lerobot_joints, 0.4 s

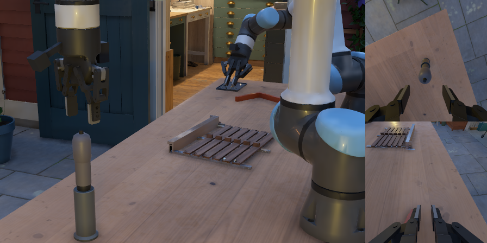R joints -41 17 116 107 56 48, 551 -484 79, 9 67 -74, 99 -13 1, 20. L joints -42 1 103 104 90 25, 511 643 256, 0 0 -100, 92 -39 0, 63. Camera 13 1418 513, 35 -89 -29, -93 -37 1
{"right_j1.pos": -40.7, "right_j2.pos": 17.4, "right_j3.pos": 115.8, "right_j4.pos": 106.7, "right_j5.pos": 55.9, "right_j6.pos": 48.1, "right_grip.pos": 24, "left_j1.pos": -41.9, "left_j2.pos": 0.8, "left_j3.pos": 102.8, "left_j4.pos": 103.6, "left_j5.pos": 89.7, "left_j6.pos": 25.1, "left_grip.pos": 73}

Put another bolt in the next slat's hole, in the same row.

{"right_j1.pos": -47.9, "right_j2.pos": 28.2, "right_j3.pos": 100.9, "right_j4.pos": 90.9, "right_j5.pos": 54.6, "right_j6.pos": 36.7, "right_grip.pos": 24, "left_j1.pos": -41.9, "left_j2.pos": 0.8, "left_j3.pos": 102.7, "left_j4.pos": 103.6, "left_j5.pos": 89.8, "left_j6.pos": 25.1, "left_grip.pos": 73}
